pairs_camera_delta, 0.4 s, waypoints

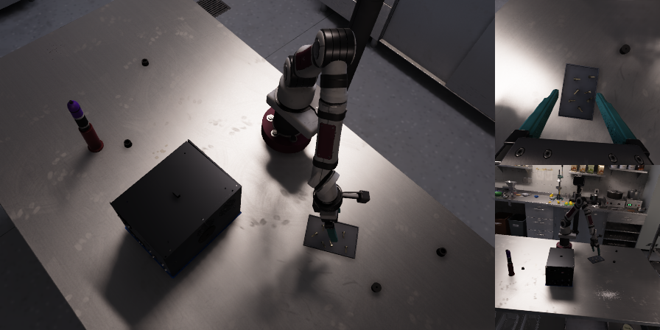R 238 159 1063, 29 53 80, -20 85 -49, 74. Camera 1078, 4 -48 -88

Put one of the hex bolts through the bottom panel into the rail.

position x=-13 y=+7 z=+12 rotation rx=-1.2 ry=-19.4 rz=-9.8 grip=-51
